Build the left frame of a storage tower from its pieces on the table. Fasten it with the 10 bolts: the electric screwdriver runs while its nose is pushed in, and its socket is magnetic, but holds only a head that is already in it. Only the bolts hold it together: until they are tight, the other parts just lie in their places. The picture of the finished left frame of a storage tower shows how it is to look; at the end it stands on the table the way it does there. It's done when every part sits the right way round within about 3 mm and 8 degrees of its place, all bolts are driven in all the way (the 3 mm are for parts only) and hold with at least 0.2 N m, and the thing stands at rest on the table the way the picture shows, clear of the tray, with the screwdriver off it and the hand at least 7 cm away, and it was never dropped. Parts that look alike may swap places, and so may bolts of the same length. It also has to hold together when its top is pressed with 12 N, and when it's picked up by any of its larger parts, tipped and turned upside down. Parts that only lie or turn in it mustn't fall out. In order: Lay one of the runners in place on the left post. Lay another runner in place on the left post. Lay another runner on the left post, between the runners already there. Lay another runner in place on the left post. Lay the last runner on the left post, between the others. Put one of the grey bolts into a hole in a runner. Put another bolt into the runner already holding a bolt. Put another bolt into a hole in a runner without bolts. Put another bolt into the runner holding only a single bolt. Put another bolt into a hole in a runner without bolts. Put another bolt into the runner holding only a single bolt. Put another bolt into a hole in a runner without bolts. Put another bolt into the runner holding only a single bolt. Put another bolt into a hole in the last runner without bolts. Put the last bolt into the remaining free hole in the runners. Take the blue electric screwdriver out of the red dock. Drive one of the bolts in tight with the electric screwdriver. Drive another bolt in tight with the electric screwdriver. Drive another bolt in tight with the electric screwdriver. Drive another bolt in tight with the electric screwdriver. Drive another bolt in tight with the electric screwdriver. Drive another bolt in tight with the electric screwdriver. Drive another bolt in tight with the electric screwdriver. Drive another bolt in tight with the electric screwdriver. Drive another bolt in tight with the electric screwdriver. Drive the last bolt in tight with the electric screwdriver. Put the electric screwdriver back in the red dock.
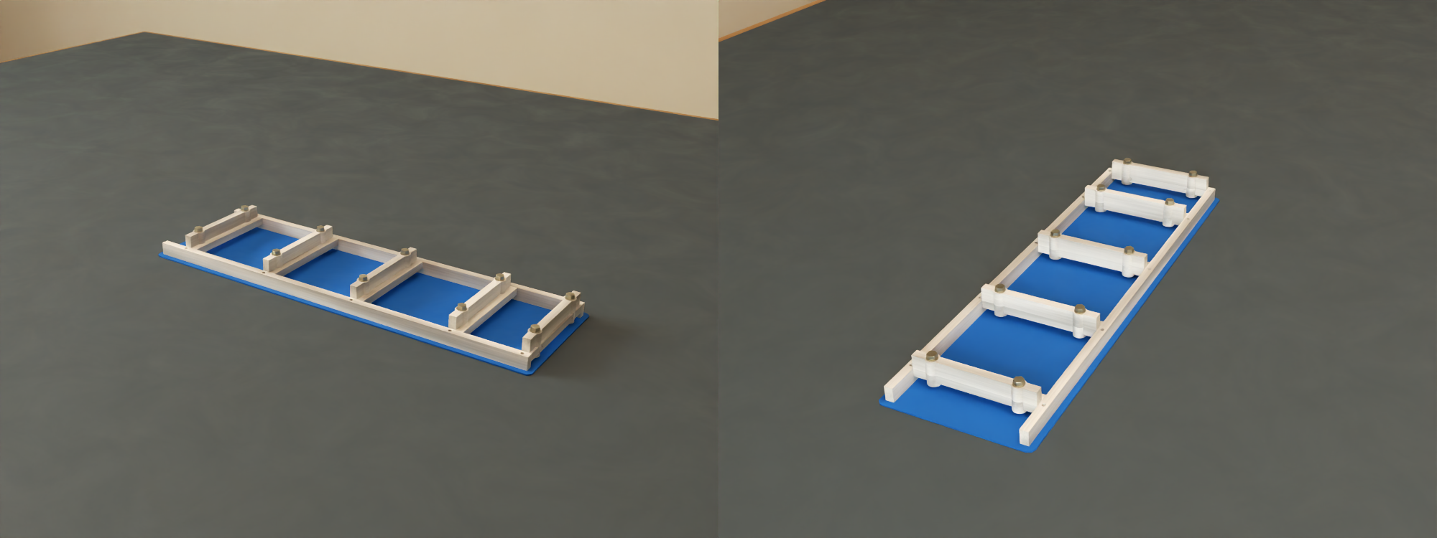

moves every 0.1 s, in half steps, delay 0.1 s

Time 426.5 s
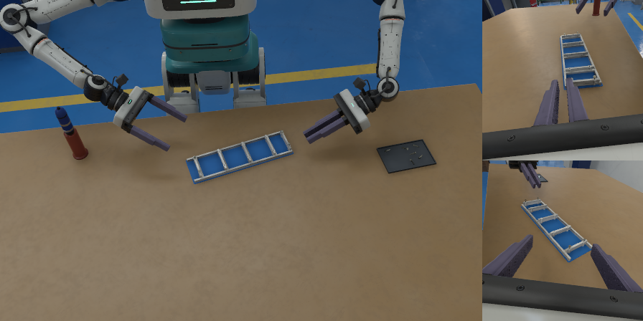C551 R433768490585542468464500407109e321708552 L530777488415545472466495594014e590705569

L606508487525496461500
L603508485525494459495
L603508483523494459500
L605508485523494459500
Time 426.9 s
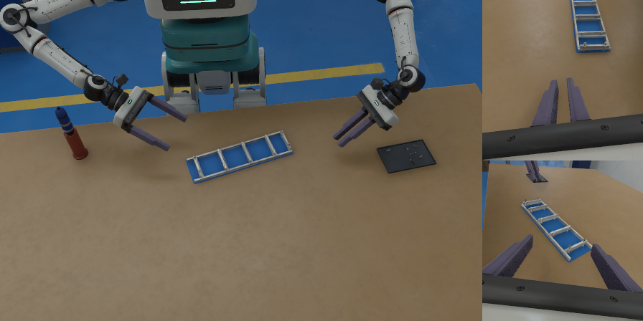C551 R433768490585542468464500407109e321708552 L553778485434572480460489591017e590703568

L603510485521492458505
L601512484519492458500
L601510484519492458500
L601508482520492456500
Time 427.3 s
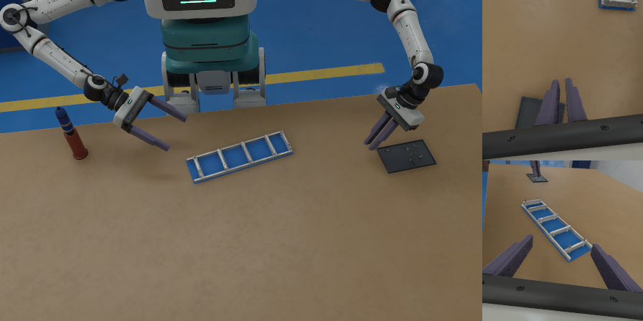C551 R433768490585542468464500407109e321708552 L579780480464593491450489586012e588707557

L599508482520492456500
L595510484518492456500
L585512484515492460503
L568514484512494467500
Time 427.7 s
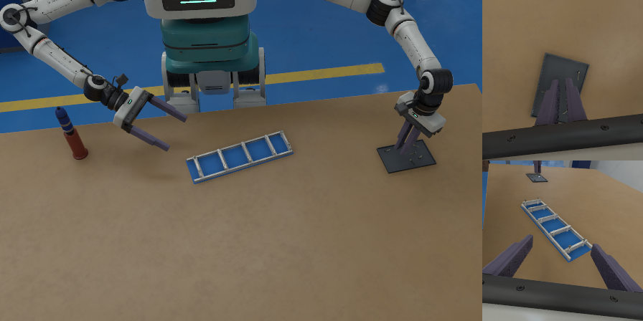C551 R433768490585542468464500407109e321708552 L599781477491600501442494581012e584709548

L546520488507496477495
L523524493504500486500
L508520497
L500514498500500498505
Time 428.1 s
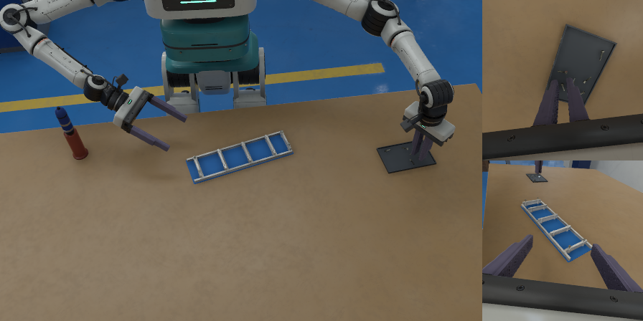C551 R433768490585542468464500407109e321708552 L610785475509599508438499578015e580711540

L498512500
L498510502
hold
L500504500
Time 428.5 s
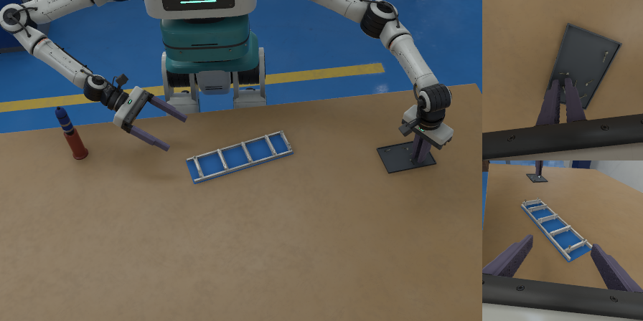C551 R433768490585542468464500407109e321708552 L610788475510599508438500578010e580712540

L500506500
L500506500
L500504500
L500502500
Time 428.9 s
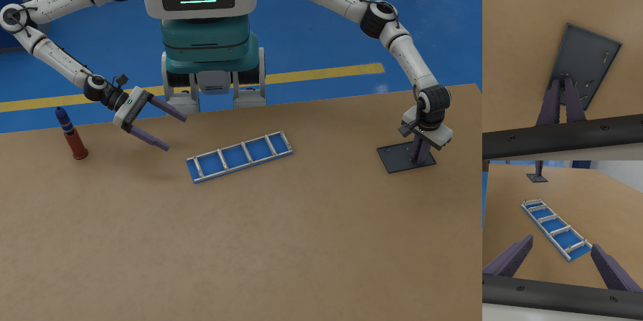C551 R433768490585542468464500407109e321708552 L610789475510599508438500578010e580712540

L500502500
L500502500
L500504500
hold
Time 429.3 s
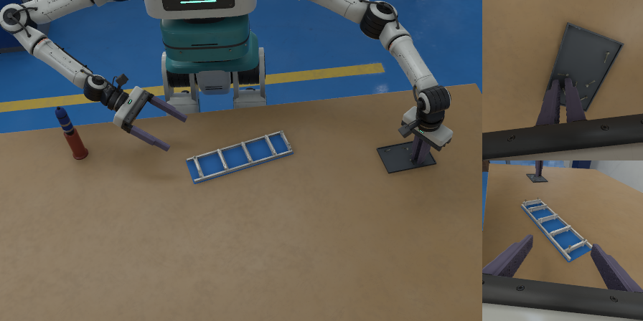C551 R433768490585542468464500407109e321708552 L610789475510599508438500578010e580712540

L500502500
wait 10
L500502500500500500490
hold
hold
hold
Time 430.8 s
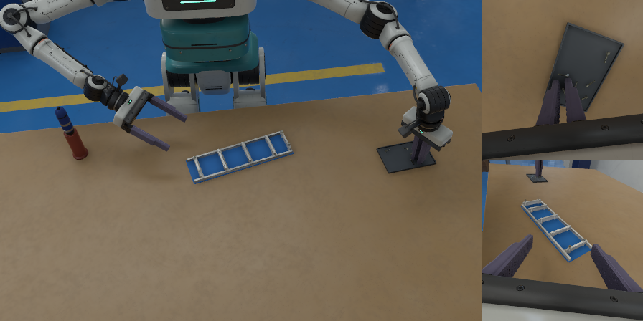C551 R433768490585542468464500407109e321708552 L610789475510599508438500578009e580712540

hold
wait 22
L500494500
L498484498
L496472498500502502500
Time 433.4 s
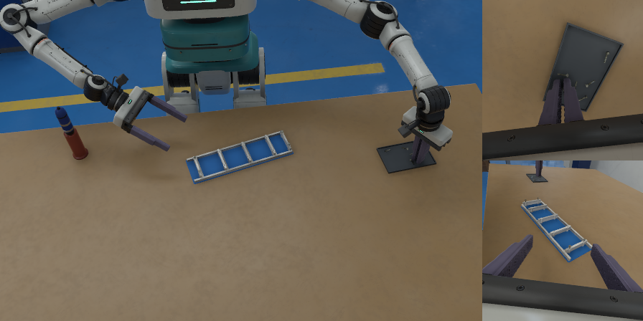C551 R433768490585542468464500407109e321708552 L610789475510599508438500578006e580712540

L492468501
L471476502503506508500
L445486503506510515500
L419492502507514521500
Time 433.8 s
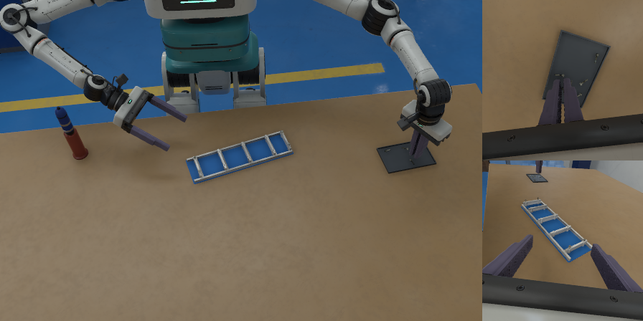C551 R433768490585542468464500407109e321708552 L605783475505599509441496581006e581710541

L403492502507518525500
L394492507506520529500
L392492513506520531500
L389492514506520533500
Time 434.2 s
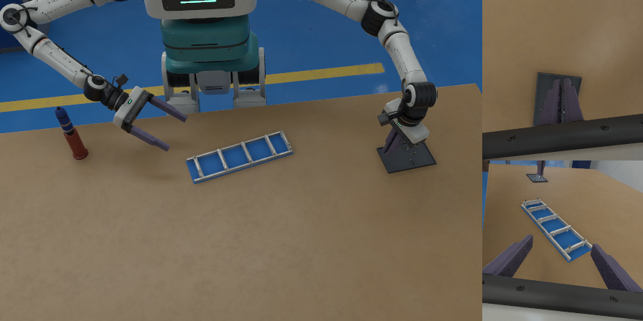C551 R433768490585542468464500407109e321708552 L581781477486598515457480588006e580712541

L387490514504520533500e500504500
L392490511502520532500
L399492505502520532500
L395494503502520534500
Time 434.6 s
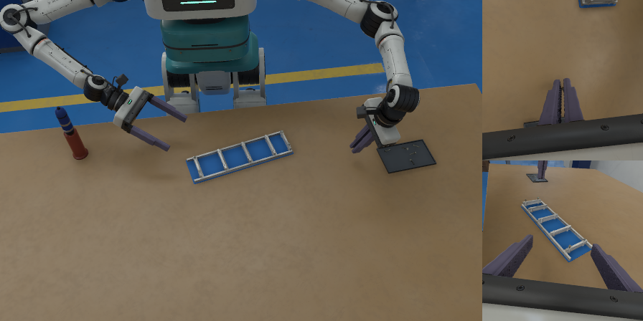C551 R433768490585542468464500407109e321708552 L560779479469593520475472592006e580713540

L391496502500518534500
L391492502498516532500
L395490503496516532500
L397492505496516534500
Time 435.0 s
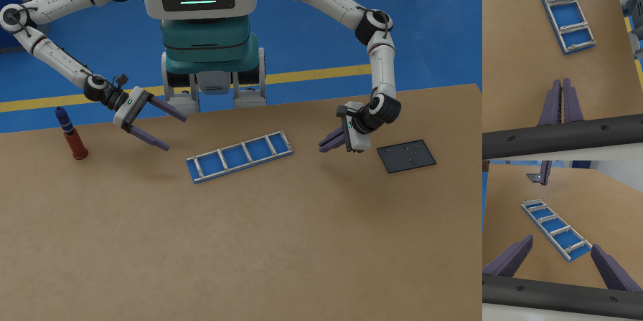C551 R433768490585542468464500407109e321708552 L536778480450583526495468595006e577717537

L396496509496516536500
L398494509494514535500
L398492507492512533500
L400490508492512533500
